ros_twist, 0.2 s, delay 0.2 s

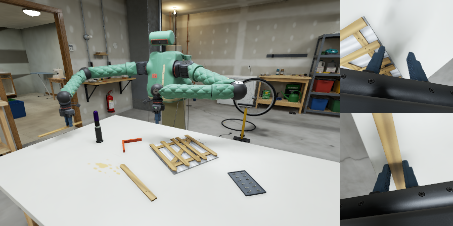R 818 -367 85, 1 0 -100, -5 100 0, 26. L 564 251 145, 0 0 -100, -94 -33 0, 46. Base. Camera 1442 838 539, -83 -47 -31, -49 87 0

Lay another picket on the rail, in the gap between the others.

right_twist: {linear: {x: -0.207, y: -0.042, z: 0.051}, angular: {x: 0.03, y: -0.01, z: 0.48}}
right_gripper: {position: 0.000}
left_twist: {linear: {x: 0.056, y: -0.106, z: 0.079}, angular: {x: 0.00, y: 0.00, z: 1.17}}
left_gripper: {position: 0.046}
cmd_vel: {linear: {x: 0.000, y: 0.000}, angular: {z: 0.00}}
